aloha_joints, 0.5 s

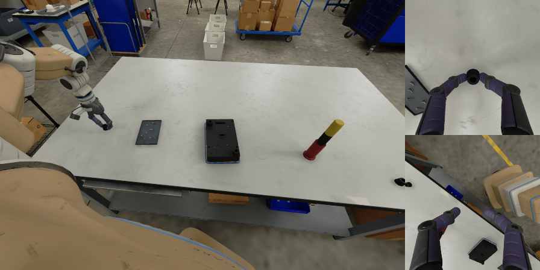R joints 137 36 -123 110 -75 32 6, 370 -291 278, 0 0 -100, -88 47 0, 46, tips 0 -32 146, 0 31 147. L joints 92 68 -125 48 -62 22 -4, 305 673 45, 0 0 -100, -18 98 0, 20, tips 0 20 146, 0 -17 146. Torso joints 484. Base. Head 30 50. Camera 89 41 589, 55 32 -77, 50 -87 0
[1.599, 1.188, -2.186, 0.844, -1.084, 0.388, -0.073, 0.16, 0.000, 0.020, 0.146, 0.000, -0.017, 0.146, 2.393, 0.636, -2.152, 1.922, -1.301, 0.554, 0.099, 0.37, 0.000, -0.032, 0.146, 0.000, 0.031, 0.147, 0.484, 0.000, 0.000, 0.000, 0.525, 0.873]

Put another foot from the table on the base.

[1.763, 1.257, -2.166, 0.932, -1.222, 0.317, -0.120, 0.04, 0.000, 0.011, 0.142, 0.000, -0.004, 0.141, 2.394, 0.637, -2.152, 1.923, -1.301, 0.554, 0.099, 0.37, 0.000, -0.032, 0.146, 0.000, 0.032, 0.147, 0.484, 0.000, 0.000, 0.000, 0.525, 0.874]
